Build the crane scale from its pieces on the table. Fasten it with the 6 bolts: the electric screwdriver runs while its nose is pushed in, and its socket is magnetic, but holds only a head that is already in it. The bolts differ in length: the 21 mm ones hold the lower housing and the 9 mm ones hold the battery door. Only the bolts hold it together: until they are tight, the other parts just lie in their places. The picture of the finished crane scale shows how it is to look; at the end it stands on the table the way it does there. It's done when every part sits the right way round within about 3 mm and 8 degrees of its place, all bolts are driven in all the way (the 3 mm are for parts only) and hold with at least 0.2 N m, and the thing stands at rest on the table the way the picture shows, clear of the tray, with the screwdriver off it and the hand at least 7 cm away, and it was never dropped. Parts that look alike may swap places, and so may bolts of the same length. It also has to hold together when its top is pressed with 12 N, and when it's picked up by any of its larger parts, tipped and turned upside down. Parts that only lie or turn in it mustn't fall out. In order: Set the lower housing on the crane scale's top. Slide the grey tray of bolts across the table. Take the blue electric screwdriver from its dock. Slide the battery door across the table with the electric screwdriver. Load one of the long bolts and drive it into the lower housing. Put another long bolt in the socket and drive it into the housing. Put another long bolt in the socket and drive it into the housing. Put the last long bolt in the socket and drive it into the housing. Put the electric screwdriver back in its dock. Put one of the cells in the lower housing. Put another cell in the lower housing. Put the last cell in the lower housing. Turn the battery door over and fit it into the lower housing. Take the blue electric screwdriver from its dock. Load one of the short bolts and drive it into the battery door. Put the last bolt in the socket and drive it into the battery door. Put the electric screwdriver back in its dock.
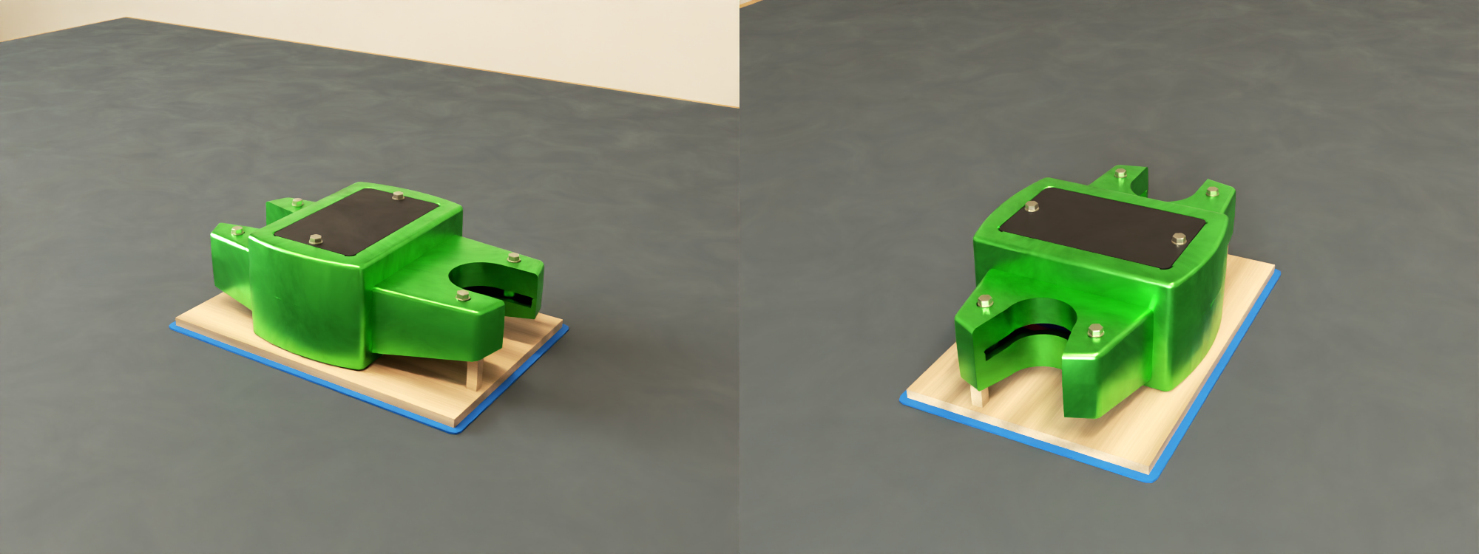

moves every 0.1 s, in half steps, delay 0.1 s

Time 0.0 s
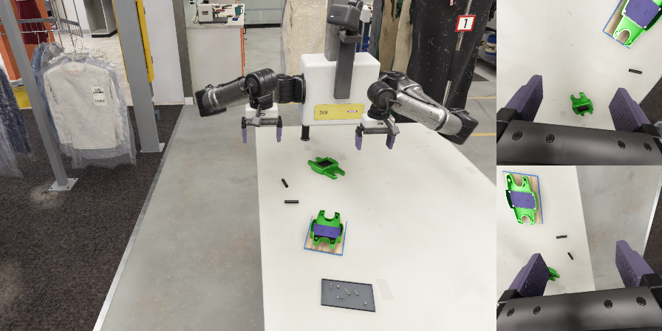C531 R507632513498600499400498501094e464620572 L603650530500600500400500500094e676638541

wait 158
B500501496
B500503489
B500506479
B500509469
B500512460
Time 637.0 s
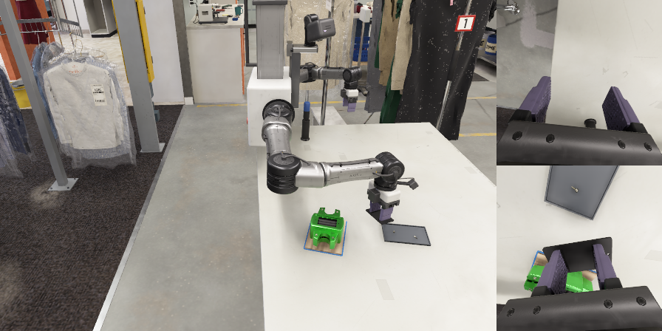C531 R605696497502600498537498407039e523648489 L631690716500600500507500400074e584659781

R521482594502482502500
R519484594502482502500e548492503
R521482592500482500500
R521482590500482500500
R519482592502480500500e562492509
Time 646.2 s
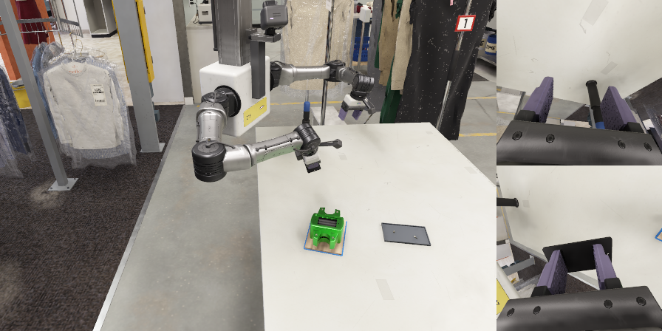C531 R556673551525576560521556420039e467637493 L613676652478595521406485469068e610641725

R565498587552514477500 L498500470518566512500e525444426
R565500585552514475500e542568514 L500502468520566510495e521440420
R559500577546512474500 L502502466522566508500e517438416
R549500569540512476500 L502502468522566504500e509434414
R535498548528508482500 L502500468522566502500e503426414
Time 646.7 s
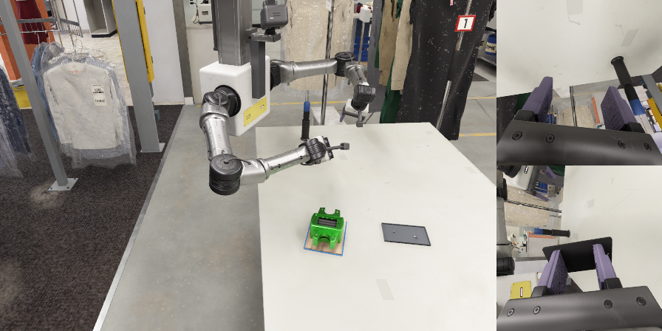C531 R573673573545537581528581448039e478651496 L613676644490587549406476524066e617627704

R516500522514504492500 L502502466522566500500e495424412
L502500464520566496500e487422410
R498502498 L502502464520566494500e483438416
L500500466520566492500
L500502468520566490500
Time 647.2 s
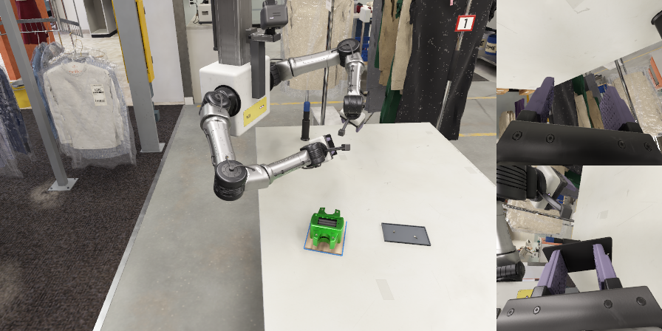C531 R576672577549527583531584455039e481658498 L614677635526575561434468568066e615608682

L498500466518566486500e487482446
L498500464516566484500
L496500464514566484500
L496500464512566482500
L494500464510566480500
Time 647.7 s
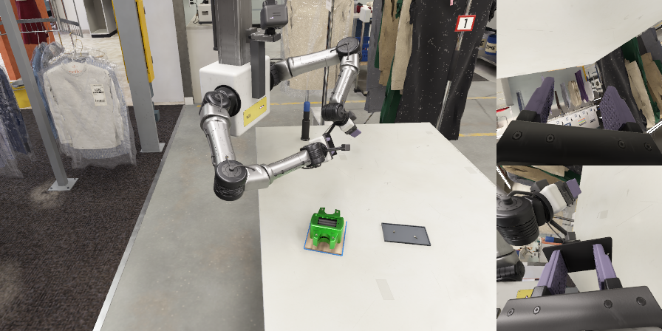C531 R576673577549527583531584455039e481658498 L614677626568560542479461590066e611603668

L490500462508566478500
L486500460506566478500
L486500460502566478500e492492484
L486500462498566478500
L482500464496566478500
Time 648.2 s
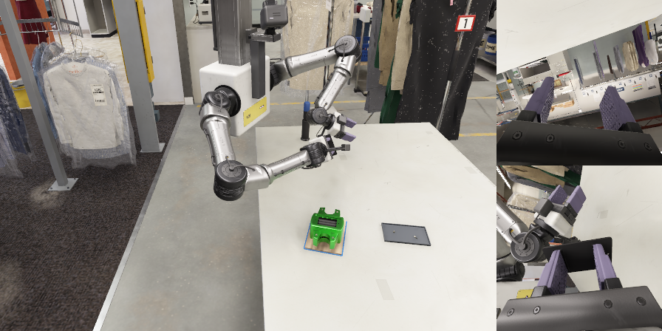C531 R576673577549527583531584455039e481658498 L611677616591542496525455586066e608600661

L478500462494566478500e508512512
L476500462492568480500e528538542
L476500466488568480500e535552566
L474498468486566480500e533554576
L470502468484566484500e531560588
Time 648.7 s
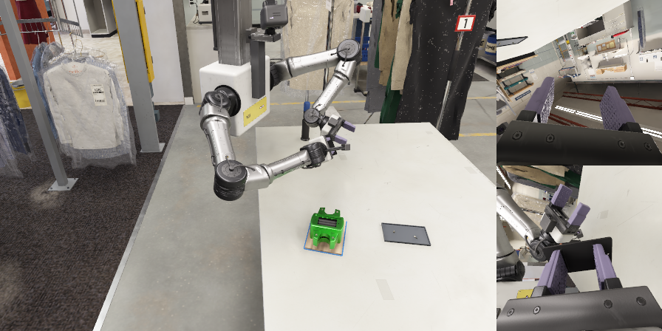C531 R576673577549527583531584455039e481658498 L605677606577523440562452562066e611605667

L468498468482568486500e527558598
L468498470480568488500e519564604
L468498472478568490500e511572604
L466498474476568492500e505578600
L466498478476568494500e497582588
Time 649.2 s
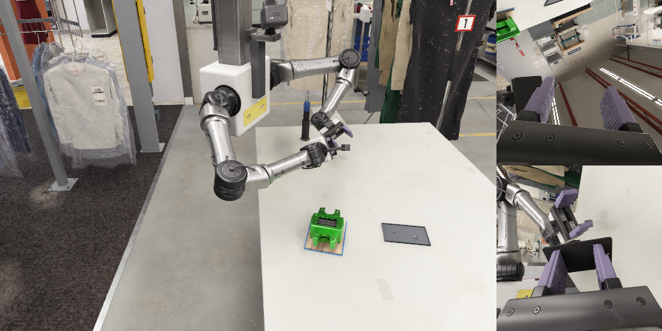C531 R576672577549527583531584455039e481658498 L596676597530502405583451525066e617621691

L468502480478566498500e493580566
Re500504500 L472502482478562500500
L472496480478560502500e502524484
Re498492504 L468496476478564504500e504520458
L464502472484560506500e503530450
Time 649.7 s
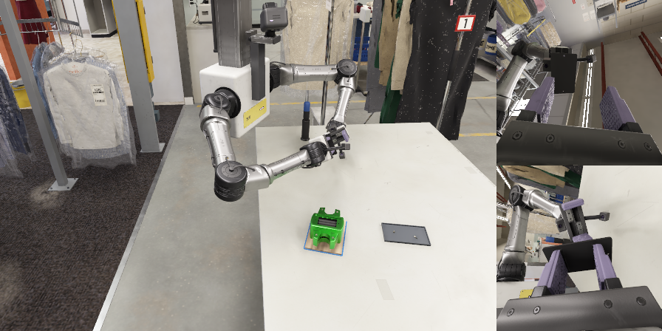C531 R576673577549527583531584454039e482659498 L587677592474482405586451485066e617636701

L464492466488540504500e501520450
L470496466494520504500
L484494480498508502500
hold
hold
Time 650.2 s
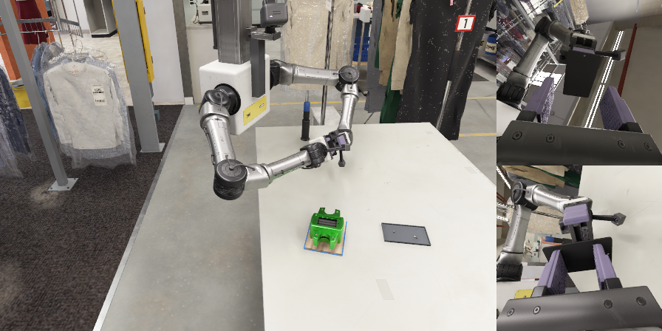C531 R576673577549527583531584455039e481658498 L580675585451475417581452467066e617641690

hold
hold
hold
hold
hold
hold
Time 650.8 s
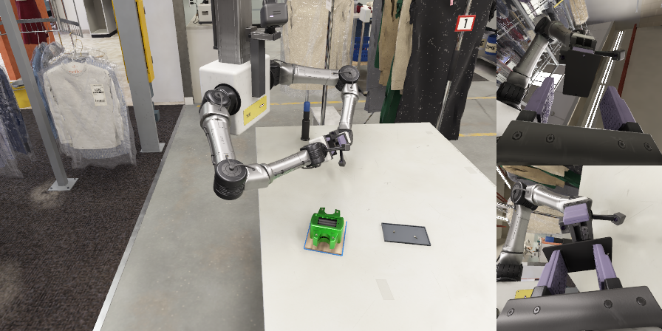C531 R576673577549527583531584455039e481658498 L580675585451475417581452467066e618641690

hold
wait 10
L494496488
L486490474
L480488466
L480488468
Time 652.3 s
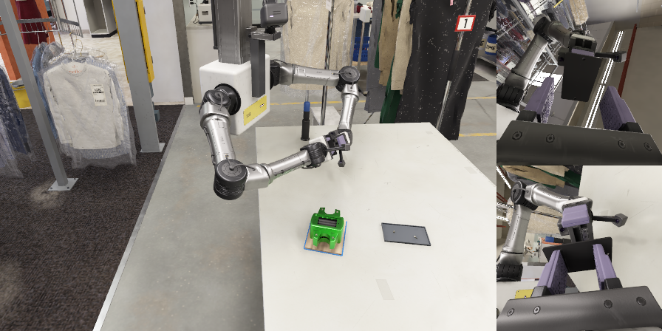C531 R576673577549527583531584455039e481658498 L578674582451475417581451467066e618641688

L484490472
L486492478
L492496486
hold
L500500498
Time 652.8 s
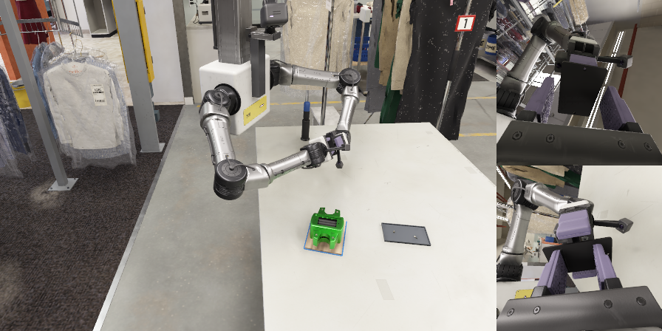C531 R576673577549527583531584455039e481658498 L575672576451475417581452467066e617642683

hold
hold
L500500500500500500495
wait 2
L500500500500500500495
hold
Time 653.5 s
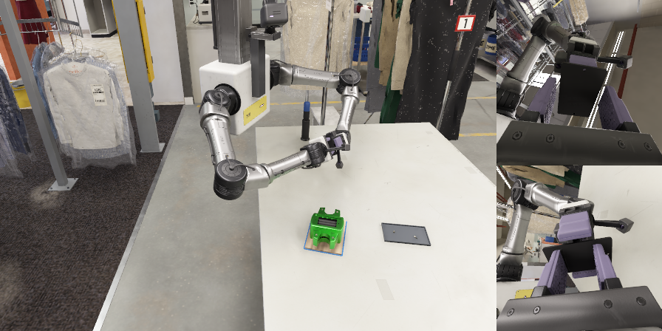C531 R576673577549527583531584455039e481658498 L575672576451475417581452467061e617642682

L500500500500500500495
hold
L500500500500500500495
hold
hold
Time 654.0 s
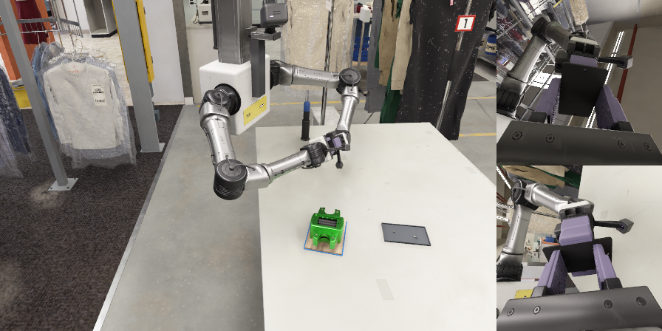C531 R576672577549527583531584455039e481658498 L575672576451475417581452467050e617642682

hold
L500500500500500500495
hold
hold
hold
hold
R500500500500500500515
R500500500500500500513
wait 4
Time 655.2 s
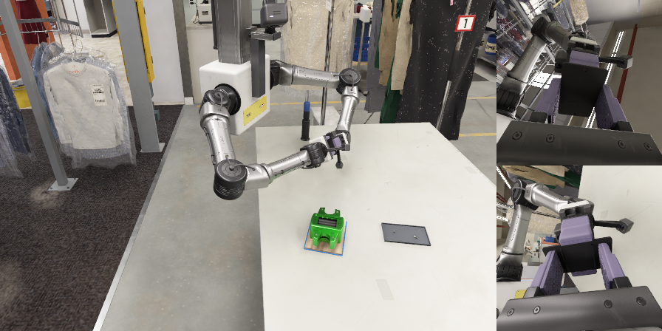C531 R576673577549527583531584455052e481658498 L575672576451475417581452467049e617642682

R498500498
R490494484
R480490468
R476488460
R478488464
R488492478
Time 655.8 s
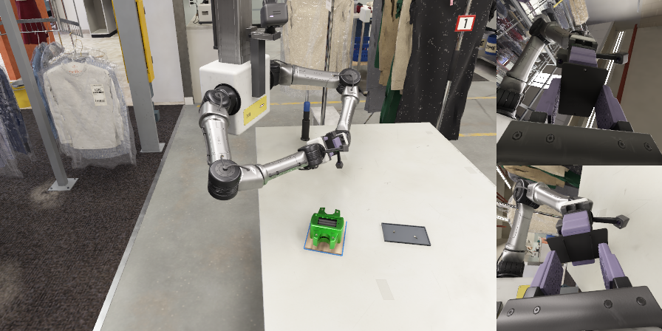C531 R573671572549527583531584454052e476657497 L575672576451475417581452467049e617642682

hold
hold
hold
hold
hold
hold
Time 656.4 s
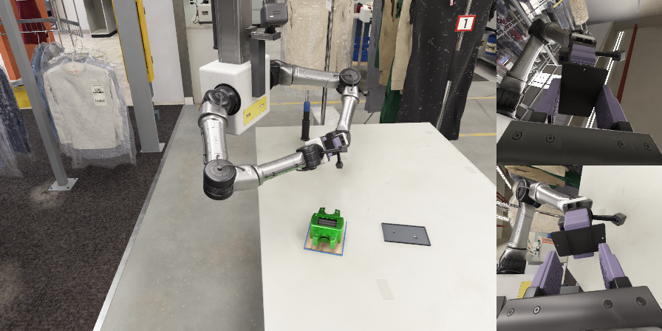C531 R571670569549527583531584455052e473657497 L575672576451475417581452467049e617642682

hold
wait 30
R492498490494504504500 L500502496504488500500
R482498476484510510500 L500506492510470496500
R472496464478514514500 L500510490516458494500
R468496460476516518500 L498512492516458494500
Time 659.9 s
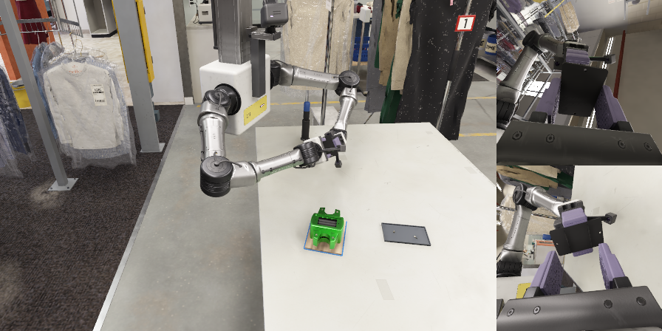C531 R569670566552535578525581447052e471653496 L575672574463480409584451476049e617646685

R468496460476516520500e464436490 L498510494516462496500
R470496460474516518500 L498508494514464498500e500500488
R468496456474518520500 L500508492516462498500e508464460
R459496446470522528500 L502514488520452500500
R449494435464526536500 L502516488526442500500e501470418
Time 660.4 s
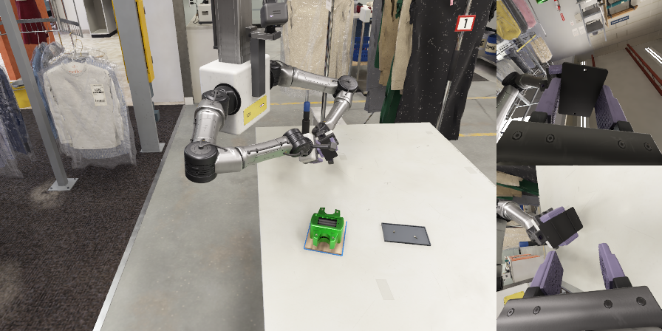C531 R560669554554560559501569428052e461638493 L575675572497493400587451500049e616652687

R443494427462528540500 L500522488528436504500
R441492425464528542500 L500520488528434506500
R439490427468528546500 L500518488526432510500
R437490427469530548500 L500516488524432514500e461534396
R435488427471530548500 L500516488522432518500e455526396
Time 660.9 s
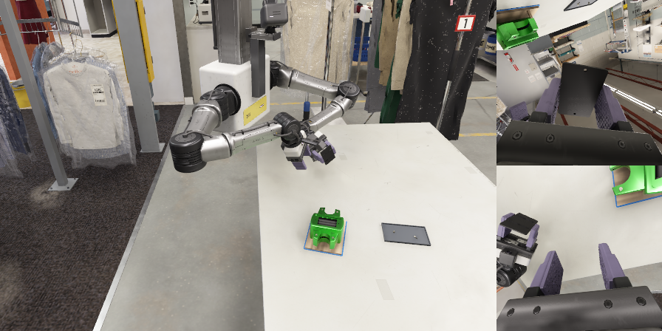C531 R544667535536591522460536416052e452629494 L575680570551518416579452538049e612652664

R439488431473528548500 L498516490520436518500
R455490452482520538500 L498512492514448514500
R472494472490512524500 L498508494508464512500
R482498482494506516500 L500506496504472510500
R484498482496506514500 L498506494504474510500e480484462
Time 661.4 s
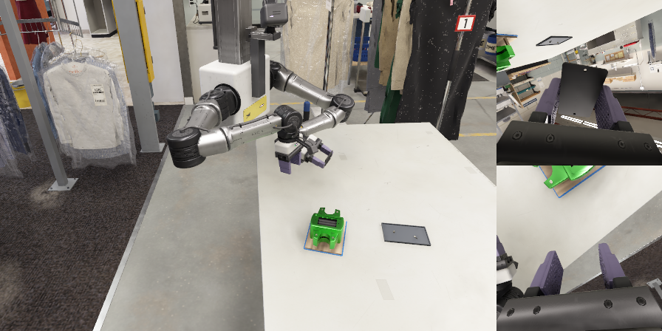C531 R531664521508600501438506422052e451626494 L575683568578536449562454564049e602659644

R484498482496506514500 L498508494506472512500e487408436
R488498488496504508500e500494500 L502510492506458516500e475366416
R496500496498502504500 L504512492508442522500e457388416
Re500494500 L498512490506434526500e451430431
L494516492504434528500e455468450
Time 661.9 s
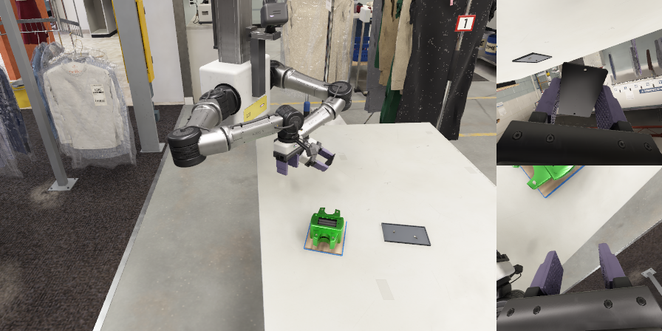C531 R529664518500600498435498424052e452625494 L575686566585550483540458582049e595639627

Re500494500 L496514490500434528500e462480462
L498520490498434528500e466484468
L496518490494436528500e472482474
L496514490490436526500e476478478
L496516488486436524500e480484484
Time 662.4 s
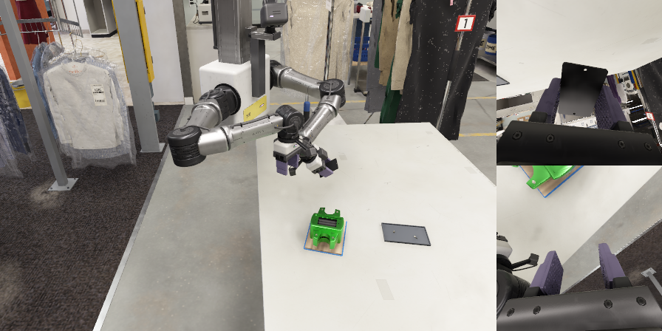C531 R528664518500600498435498424052e452625494 L574690563566570529496466594049e585633616

L496514488482434522500
L496518488480436520500e502522502
L496522490480436518500
R500498502 L496516488478436516500
L498516486476436512500
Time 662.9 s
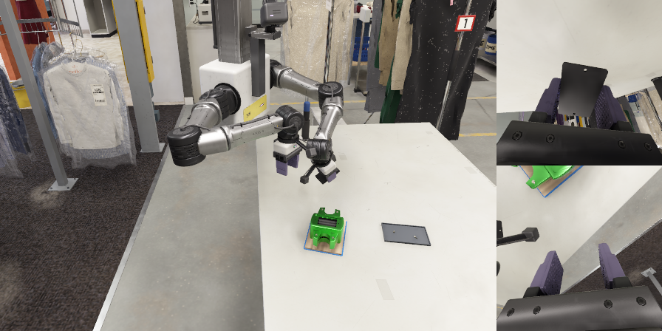C531 R528664518500600498435498424052e452624494 L573695560528585544447476581049e583635615

L498516486474436510500
L498516488472436506500e528518526
L496518488472436504500
L498518486474434500500
L496518486474434498500
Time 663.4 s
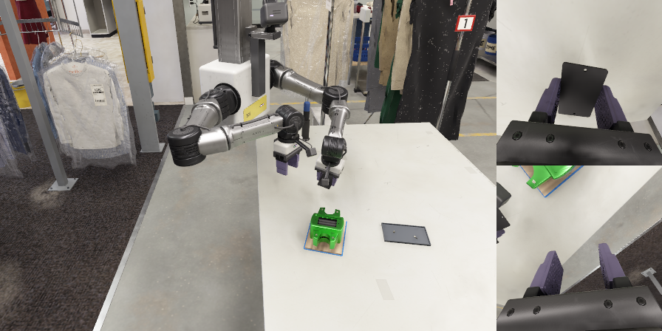C531 R528664518500600498435498424052e452624494 L572699556500596529411487543049e589642621

L498520486474436494500
L498524488474436490500
L500532488476436488500
L498544488480446488500
L498554490486460490500
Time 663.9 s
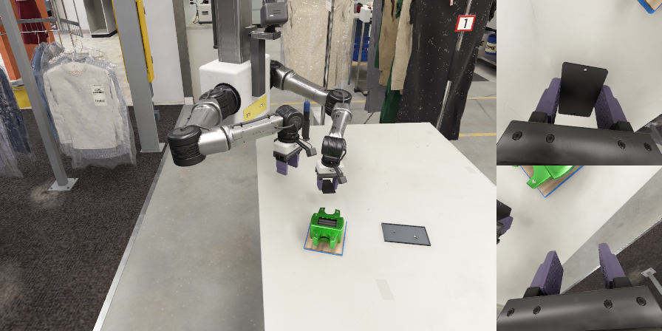C531 R528664518500600498435498424052e452624494 L572706552498600505401498488049e594648628

L498556496492478494500
L500550498
L502532500
L500512500
hold
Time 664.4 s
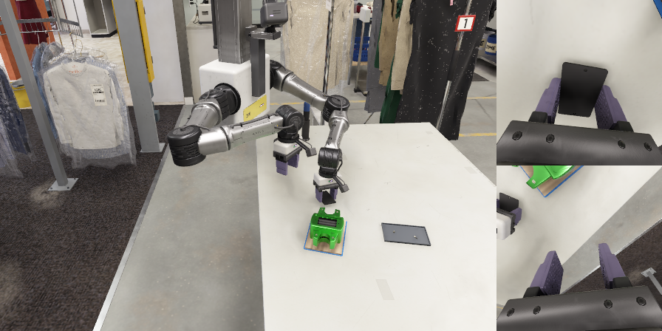C531 R528664518500600498435498424052e452624494 L571718551501600500403501474049e593655629

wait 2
L500500500
L500504500
L500508500
L500510500
L498508500
